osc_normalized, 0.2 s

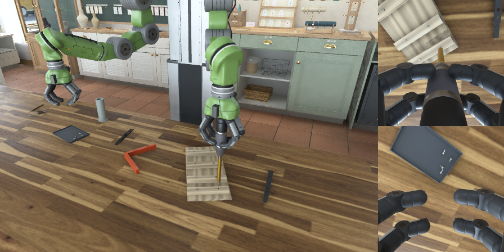R 492 -301 171, 0 0 -100, -43 91 0, 26, tips 18 -21 130, 18 21 131, -18 21 131, -18 -21 130. L 553 390 184, 2 1 -100, 9 100 1, 11, tips 19 14 130, 18 -13 130, -18 -11 130, -18 13 131. Base. Camera 1195 603 589, -80 -39 -46, -43 90 -1

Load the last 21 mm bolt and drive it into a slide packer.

[0.000, 0.000, 0.000, 0.000, 0.000, 0.000, 0.58, 0.000, 0.000, 0.000, 0.000, 0.000, 0.000, 0.000, 0.000, 0.000, 0.000, 0.000, 0.000, 0.005, -0.002, -0.006, 0.000, 0.000, 0.000, 1.00, 0.000, 0.000, 0.000, 0.000, 0.000, 0.006, 0.000, 0.000, 0.006, 0.000, 0.000, 0.000, 0.000, 0.000, 0.000]
